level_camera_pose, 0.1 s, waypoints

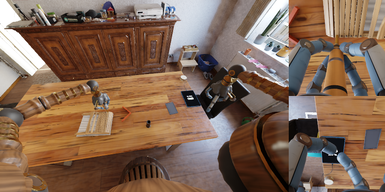R 554 672 492, 1 100 1, -80 0 59, 9, tips 0 -15 163, 146 0 158, 0 14 163, -146 0 158. L -374 814 509, 0 100 1, -68 1 -74, 24, tips 0 22 178, 23 0 178, 0 -22 178, -21 1 178. Base. Camera 991, 0 79 61, 100 0 0
R639668373501600501420500559009t500500500i500500500m500500500r500500500 L407704377500600501432501426024t500500500i500500500m500500500r500500500 B500500500

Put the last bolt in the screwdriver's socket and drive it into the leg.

R638668373501600500420501559010 L406704377500600501432501426010t500488494i482500491m500517491r516500491
